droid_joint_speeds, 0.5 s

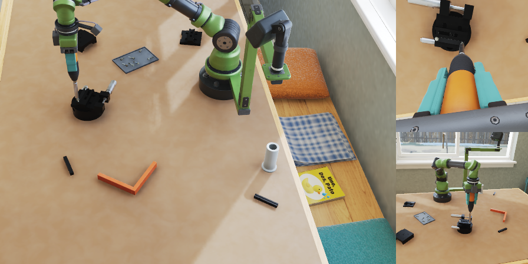R joints 18 55 75 59 -93 119 -2, 510 117 223, 0 0 -100, 0 100 0, 36. Camera 364 1585 1354, -13 -70 -70, -99 14 4

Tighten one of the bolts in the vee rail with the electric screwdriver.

[0.05, 0.04, 0.08, 0.07, -0.06, -0.01, 0.05, 1.00]
